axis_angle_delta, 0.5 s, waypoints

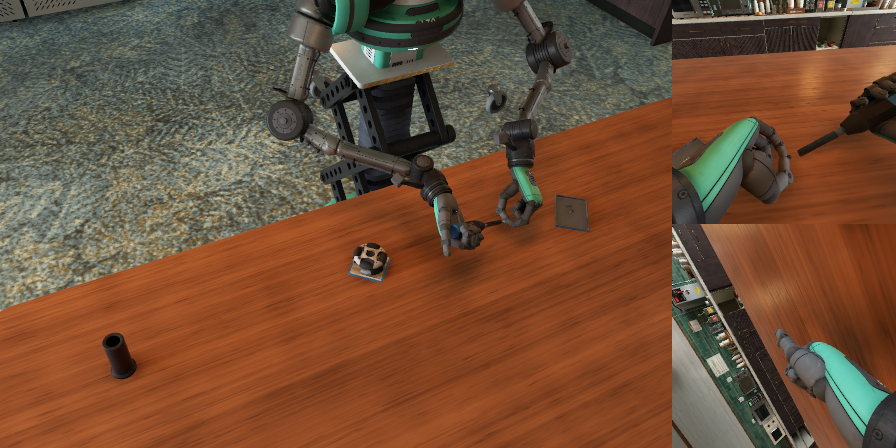R 580 -128 900, 87 29 41, 49 -33 -80, 0, tips 65 95 80, 22 46 78, 5 44 77, -11 41 74, -30 52 79. L 500 24 791, 11 -54 -83, -98 -20 1, 0, tips 18 -40 106, 20 -52 108, 7 -45 63, -10 -43 56, -22 -42 51. Base. Camera 1253 -804 1810, -63 32 -70, 44 90 2

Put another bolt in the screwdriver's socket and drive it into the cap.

right position: -0.1 1.2 -0.4; rotation: 0.44 0.90 -0.01 0.3; thumb: -0.1 0.1 0.0; index: 0.0 0.0 -0.2; middle: 0.0 0.0 -0.3; ring: 0.0 0.0 -0.3; little: 0.0 0.1 0.1
left position: -0.1 0.0 0.1; thumb: 0.1 -0.8 -0.5; index: 0.1 0.8 -0.6; middle: 0.0 0.1 0.1; ring: 0.0 0.0 0.0; little: 0.1 0.0 0.0
